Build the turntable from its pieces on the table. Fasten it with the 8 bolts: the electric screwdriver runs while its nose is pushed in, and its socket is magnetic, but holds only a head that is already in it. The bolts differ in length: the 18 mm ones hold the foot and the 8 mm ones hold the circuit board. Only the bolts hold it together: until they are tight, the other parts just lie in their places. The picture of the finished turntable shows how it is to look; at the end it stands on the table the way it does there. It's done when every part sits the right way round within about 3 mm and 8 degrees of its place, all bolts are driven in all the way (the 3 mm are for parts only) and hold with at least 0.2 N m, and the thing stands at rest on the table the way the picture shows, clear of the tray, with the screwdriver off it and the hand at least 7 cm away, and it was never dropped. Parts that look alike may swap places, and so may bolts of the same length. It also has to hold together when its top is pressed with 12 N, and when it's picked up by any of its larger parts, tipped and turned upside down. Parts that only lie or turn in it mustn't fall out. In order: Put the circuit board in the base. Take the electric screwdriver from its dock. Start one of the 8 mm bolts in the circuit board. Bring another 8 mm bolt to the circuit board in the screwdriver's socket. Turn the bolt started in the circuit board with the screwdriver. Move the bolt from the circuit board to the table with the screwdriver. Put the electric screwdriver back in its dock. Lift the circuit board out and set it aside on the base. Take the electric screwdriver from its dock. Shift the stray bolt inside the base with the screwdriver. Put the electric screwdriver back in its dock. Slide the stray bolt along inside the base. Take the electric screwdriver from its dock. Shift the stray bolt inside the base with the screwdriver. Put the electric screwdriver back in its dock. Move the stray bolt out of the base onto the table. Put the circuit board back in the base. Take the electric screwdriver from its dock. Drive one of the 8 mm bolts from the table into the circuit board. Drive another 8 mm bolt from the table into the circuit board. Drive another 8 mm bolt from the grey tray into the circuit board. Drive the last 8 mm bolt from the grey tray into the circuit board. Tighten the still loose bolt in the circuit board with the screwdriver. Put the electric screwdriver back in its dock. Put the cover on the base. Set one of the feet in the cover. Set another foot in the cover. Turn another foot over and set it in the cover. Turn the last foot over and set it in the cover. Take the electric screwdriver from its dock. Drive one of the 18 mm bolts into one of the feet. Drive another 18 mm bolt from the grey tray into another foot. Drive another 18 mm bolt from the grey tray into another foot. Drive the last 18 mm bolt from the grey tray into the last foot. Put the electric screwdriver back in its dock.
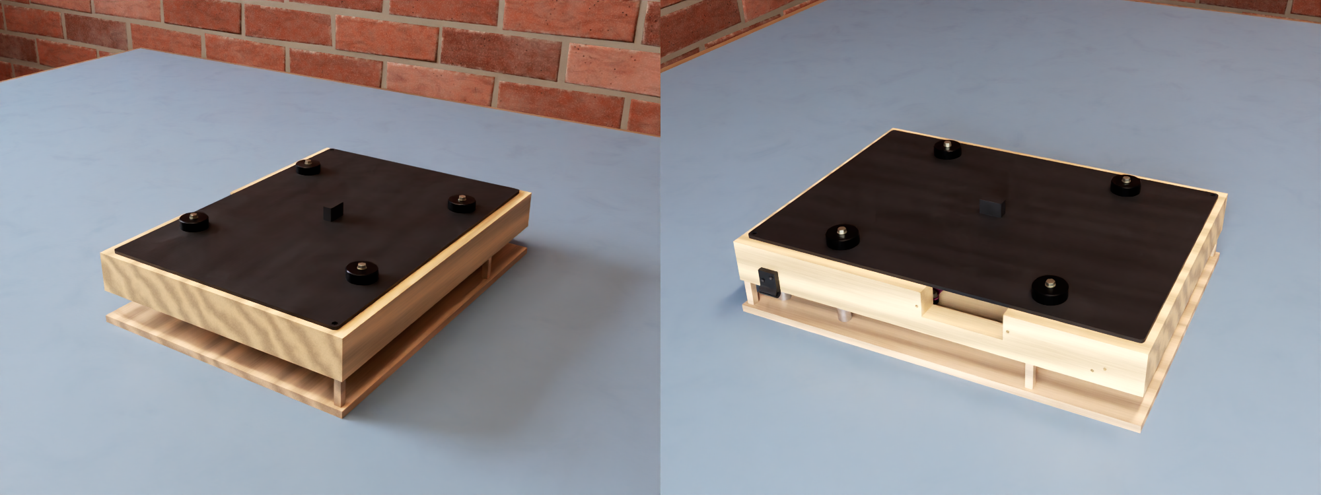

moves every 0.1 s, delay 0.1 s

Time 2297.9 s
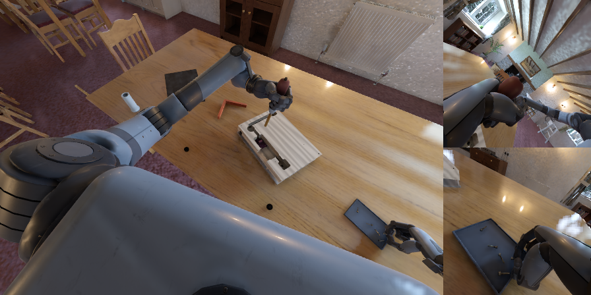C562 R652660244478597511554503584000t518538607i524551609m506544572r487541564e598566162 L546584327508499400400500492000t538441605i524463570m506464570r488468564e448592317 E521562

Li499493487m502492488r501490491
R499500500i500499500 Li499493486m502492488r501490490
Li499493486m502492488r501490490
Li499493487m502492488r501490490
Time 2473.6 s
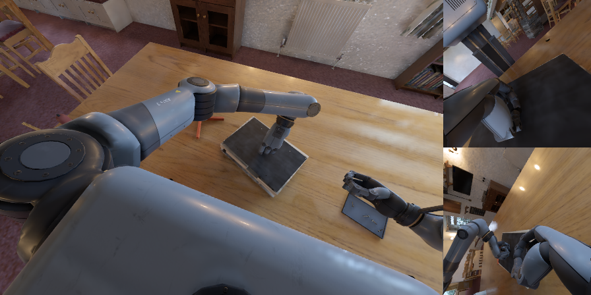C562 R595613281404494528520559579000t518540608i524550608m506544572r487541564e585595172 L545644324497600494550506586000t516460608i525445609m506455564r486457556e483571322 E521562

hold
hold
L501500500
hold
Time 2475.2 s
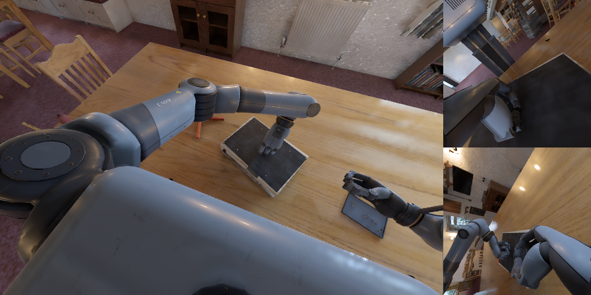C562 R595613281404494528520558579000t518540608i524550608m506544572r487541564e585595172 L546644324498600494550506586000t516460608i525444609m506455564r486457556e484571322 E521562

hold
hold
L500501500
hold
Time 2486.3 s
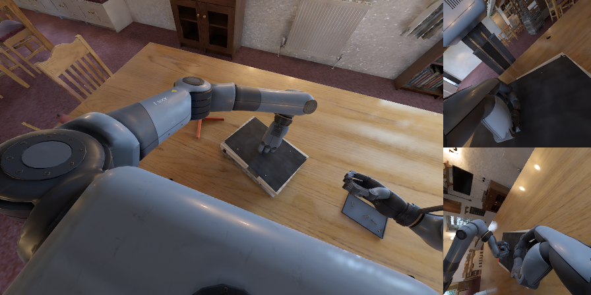C562 R595613281404494528520558579000t518540608i524550608m506544572r487541564e586595172 L545644325501600495548504588000t515460606i525445609m506455564r486457556e481571323 E521562

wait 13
Li499508496
hold
hold
hold
hold
hold
hold
hold
hold
hold
hold
hold
hold
L501504499
L501503499
L501501499
L500500499
L500500499
L500500499i499509495
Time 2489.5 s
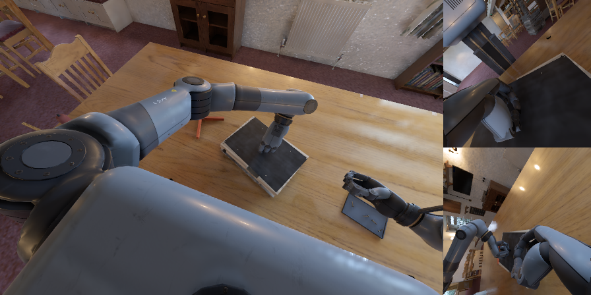C562 R595613281404494528520559579000t517540608i524550608m506544572r487541564e585595172 L545643325501600495548504588000t515459607i525445609m506455564r486457556e481571323 E521562

hold
hold
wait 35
L499501500
L499500500500499500500
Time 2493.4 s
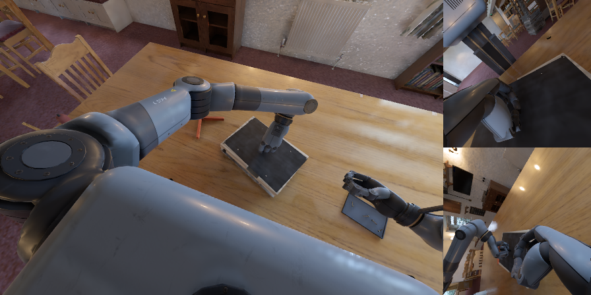C562 R595613281404494528520559579000t518540608i524550608m506544572r487541564e585595172 L545643325501600494548504588000t515459607i525445609m506455564r486457556e481571323 E521562

L498499500500497500500
L498499500500497500500
L498500500500498500500
L499500500500498500500
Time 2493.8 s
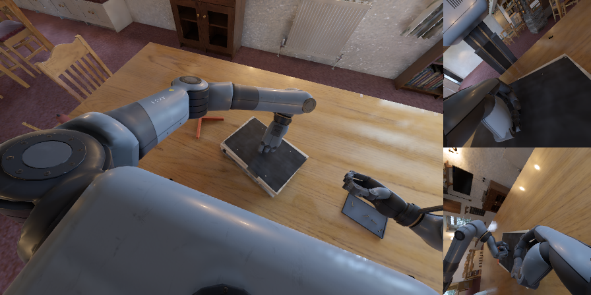C562 R595613281404494528520559579000t517540608i524550608m506544572r487541564e585595172 L545643324501600495545504589000t515460607i525445609m506455564r486457556e479571324 E521562

L500501500
L500501501t502494498
L500502501
L500502500
hold
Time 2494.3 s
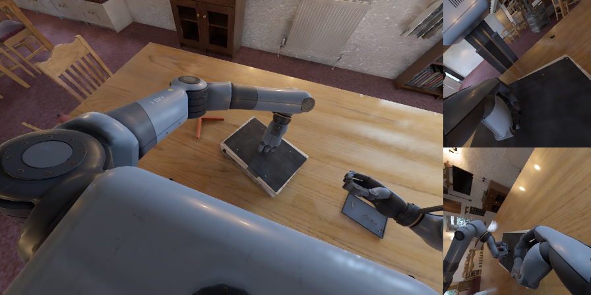C562 R595613281404494528520559579000t518540608i524550608m506544572r487541564e585595172 L544643325501600495544504590000t516456605i524448607m506455564r486457556e479571324 E521562

hold
L501502500
L501502502
L500503502
hold
L499503500
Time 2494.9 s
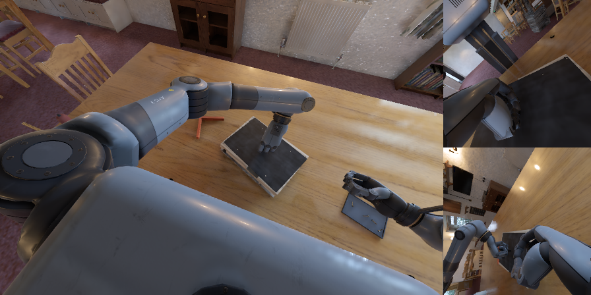C562 R595613281404494528520558579000t518540608i524550608m506544572r487541564e585595173 L545643325501600495544504590000t516456605i524448607m506455564r486457556e479571324 E521562

L499503498
L500503498
L501503499
L501503501
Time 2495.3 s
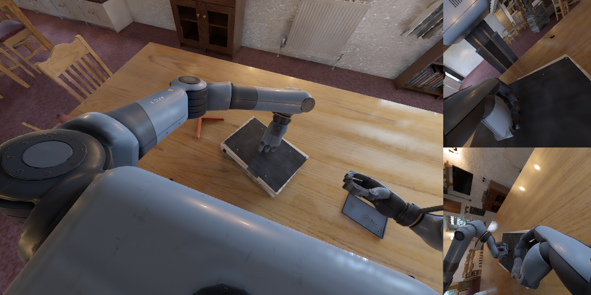C562 R595613281404494528520559579000t518540608i524550608m506544572r487541564e586595172 L545643325501600495544504590000t516456605i524448607m506455564r486457556e479571324 E521562

L501503502
L501504502
L500504501
L500504499
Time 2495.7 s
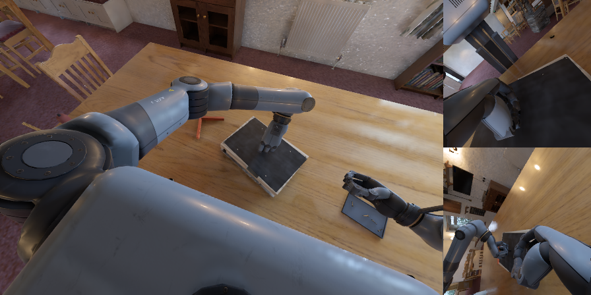C562 R595613281404494528520558579000t518540608i524550608m506544572r487541564e586595173 L545643325501600495544504590000t516455605i524448607m506455564r486457556e479571324 E521562

L500503500
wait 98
Lt503493497i500508496r500500501
L501501500t504487493i499513492
L501500500t504486492i499514491
L502497499500502501500t503492495i499509494m500501503r500501502
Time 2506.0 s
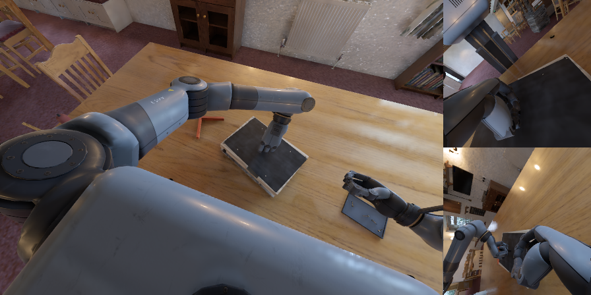C562 R595613281404494528520559579000t518540608i524550608m506544572r487541564e585595172 L545643325501600495544504590000t516455605i524449607m506455564r486457557e479571324 E521562

L503494498500504501500t502505500i500497499m500502507r500502506
L503495496500507502500t501514504i501490502m500500507r500502507
L503498494500509503500t501514503i501489502m500500506r500502507
L503499495500508503500t502510502m500500505r500500505e516494494
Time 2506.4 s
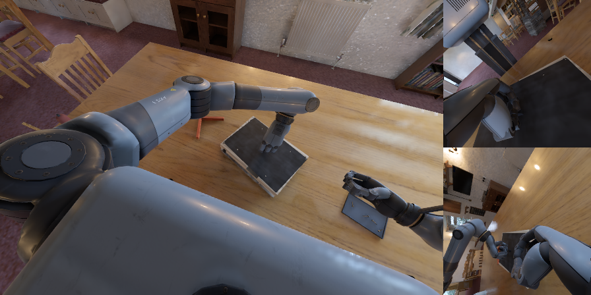C562 R595613281404494528520559579000t518540608i524550608m506544572r487541564e585595172 L546641323498600494551506586000t516462607i525444608m506456571r487460563e483570322 E521562

L502499497500506503500
Lm500500502
hold
hold
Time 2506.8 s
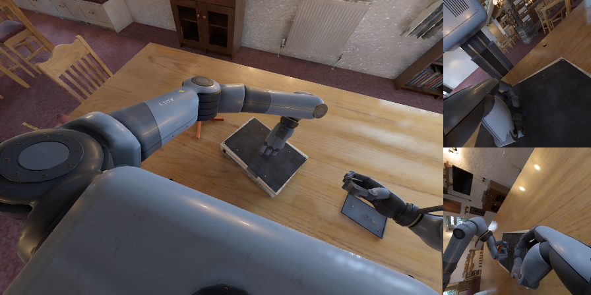C562 R595614281404494528520559579000t518540608i524550608m506544572r487541564e585595172 L546641322494600495556508582005t518469607i525438609m506456575r487460567e486569321 E521562

L500500500
hold
hold
hold
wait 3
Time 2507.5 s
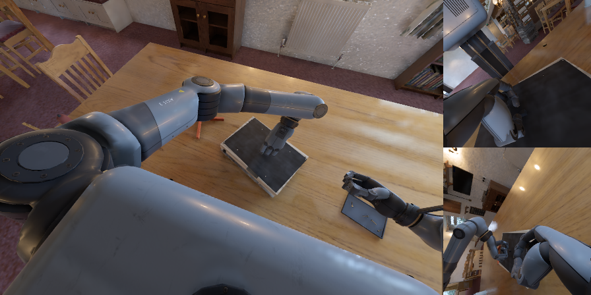C562 R595614281404494528520559579000t518540608i524550608m506544572r487541564e585595172 L546641322494600495556508582006t518469607i525438609m506456575r487459567e487569321 E521562

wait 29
L500501500
L499503500
L499505500
L499506500
L500507499
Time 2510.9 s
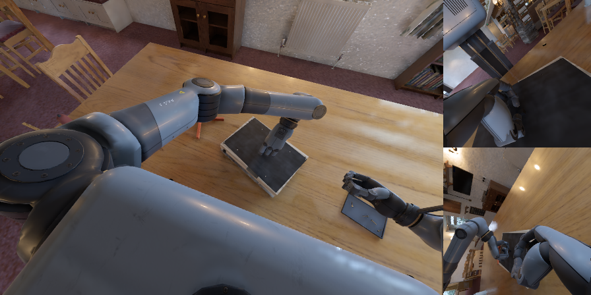C562 R595614281404494528520559579000t518540608i524550608m506544572r487541564e585595172 L546643322494600495556508582006t518469607i525438609m506456575r487459567e487570320 E521562

L500507499
L499506500500501500500
L499504500
L499502500
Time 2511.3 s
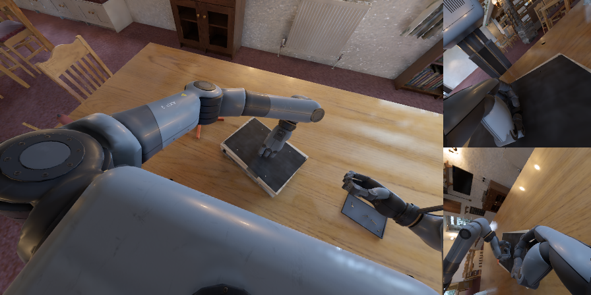C562 R595614281404494528520559579000t518540608i524550608m506544572r487541564e585595172 L546646322495600495557507582005t518469607i525438609m506456575r487459567e488571319 E521562

hold
Lt499500501
hold
hold
hold
hold
Lt500501501
hold
hold
hold
hold
hold
hold
hold
Lt500501502
hold
hold
hold
hold
hold
hold
hold
hold
Lt500502501
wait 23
Lt500497501i500504500
Lt500496500i500505500
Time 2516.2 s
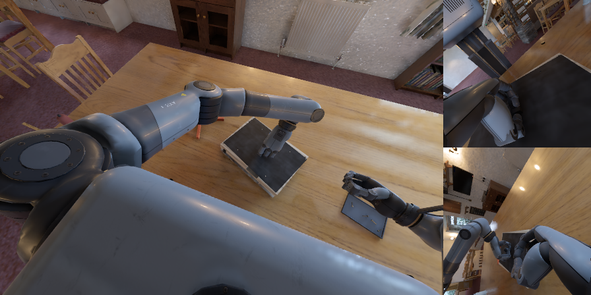C562 R595614281404494528520558579000t518540608i524550608m506544572r487541564e585595172 L546645322495600495557507582006t517469608i525438609m506456575r487459567e487571320 E521562

hold
Lt500497500i500505500
L499502499t500498500i500505500
Lt500498500i500501500
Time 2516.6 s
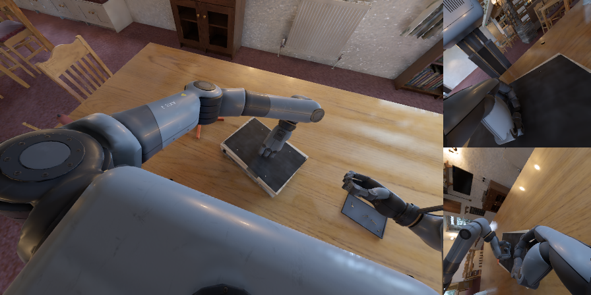C562 R595614281404494528520559579000t518540608i524550608m506544572r487541564e585595172 L546646322495600495557507582000t517466607i525443609m506456575r487459567e487571320 E521562

Lt500501500i500501499
Lt501498499i500504498m500500499r500500498
Lt501495498i500507496m500500497r500500497
Lt501493497i499508495
Lm500500497r500500497
Lt501492498i499508496m500500497r500500497
Lm500500497r500500497
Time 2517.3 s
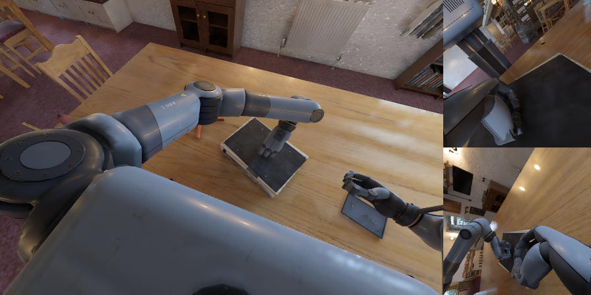C562 R595614281404494528520559579000t518540608i524550608m506544572r487541564e585595172 L546646322495600495557507582000t517465606i525446608m506456571r487459563e487571320 E521562

Lm500500497r500500497
Lt501493497m500500497r500500497
L500500500m500500497
L500499500m500500497r500499497
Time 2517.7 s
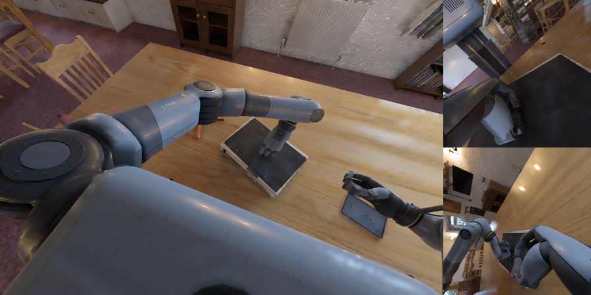C562 R595614281404494528520559579000t518540608i524550608m506544572r487541564e585595172 L546646322494600495557507582000t517464607i525446609m506456567r487459559e487571320 E521562

L500497500m500500497
L500496499t501492497i499509495m500499498
L500496499m500499498r500499499
Lt501491496
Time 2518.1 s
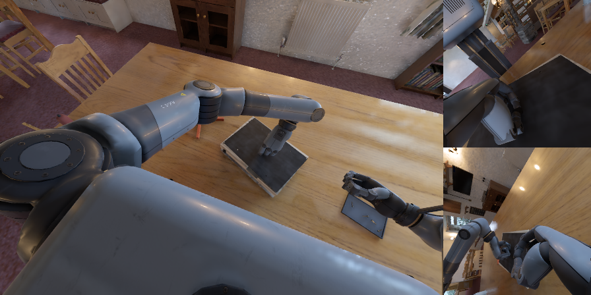C562 R595614281404494528520559579000t518540608i524550608m506544572r487541564e585595172 L546645322494600495557508582000t517464607i524447609m506456564r487458557e487571320 E521562

hold
Lr500499500
hold
hold
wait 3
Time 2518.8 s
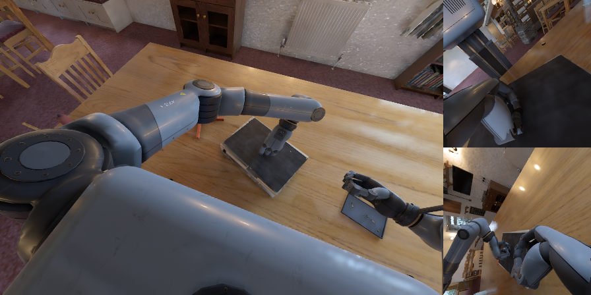C562 R595614281404494528520559579000t518540608i524550608m506544572r487541564e585595172 L546644322494600495557508582000t517464607i524447609m506455563r486457557e487571320 E521562

hold
Lt502491496
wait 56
L500499500
L500498500
L499498501500499500500e498496504
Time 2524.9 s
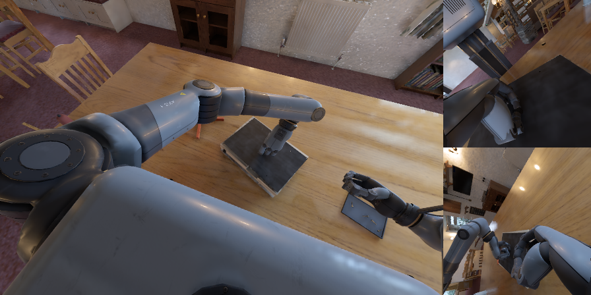C562 R595614281404494528520559579000t518540608i524550608m506544572r487541564e585595172 L546644322494600495557508582000t517464608i524447609m506455563r486457557e487571320 E521562

L498498501501498499500
L498498501
L499498501501498499500
L499500501
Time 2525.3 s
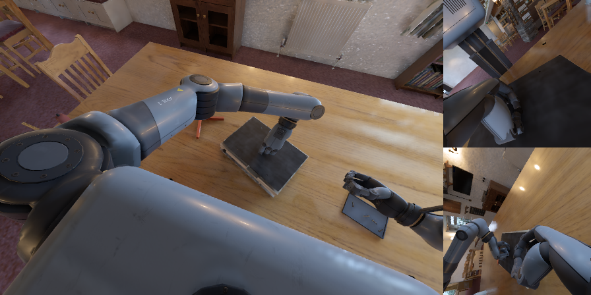C562 R595613281404494528520559579000t518540608i524550608m506544572r487541564e585595172 L545643322496600496555506583000t517464608i524447609m506455563r486457557e485569322 E521562

L500500501
hold
hold
Lt501491495
hold
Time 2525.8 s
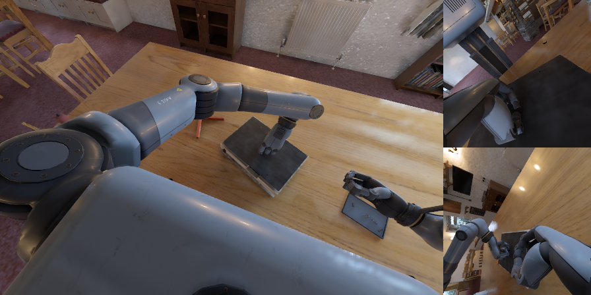C562 R595613281404494528520559579000t518540608i524550608m506544572r487541564e585595172 L545643323496600496554506584000t517464608i524447609m506455563r486457557e485569322 E521562

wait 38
Lt502490495
hold
hold
hold
hold
hold
hold
hold
hold
hold
hold
hold
hold
hold
hold
hold
hold
hold
hold
hold
hold
hold
hold
hold
hold
hold
hold
hold
hold
hold
hold
L500501501501499500500
L500502501
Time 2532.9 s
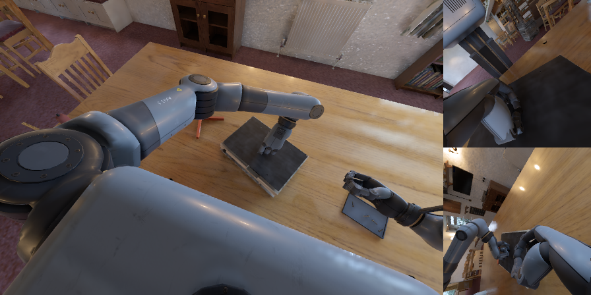C562 R595613281404494528520559579000t518540608i524550608m506544572r487541564e585595172 L545643323496600496554505584000t517464608i524447610m506455563r486457557e485569322 E521562

L500502500500499501500
L500502499
hold
hold
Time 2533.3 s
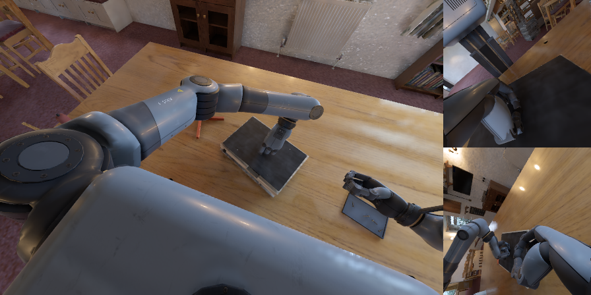C562 R595613281404494528520559579000t518540608i524550608m506544572r487541564e585595172 L545644323495600496553506585000t517464608i524447610m506455563r486457557e485569322 E521562

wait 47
Li499508495
hold
hold
hold
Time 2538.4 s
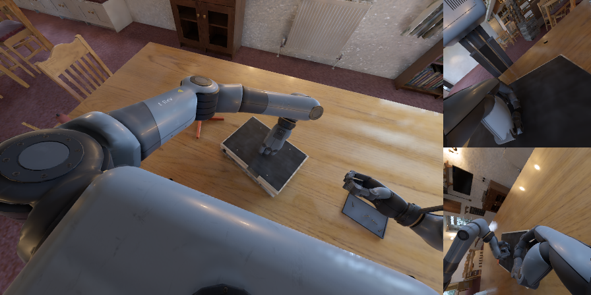C562 R595613281404494528520559579000t518540608i524550608m506544572r487541564e585595172 L545644323495600497553506584000t517464608i524447610m506455563r486457557e485569322 E521562

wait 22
L500499500500501500500
hold
L500499499500501500500
hold
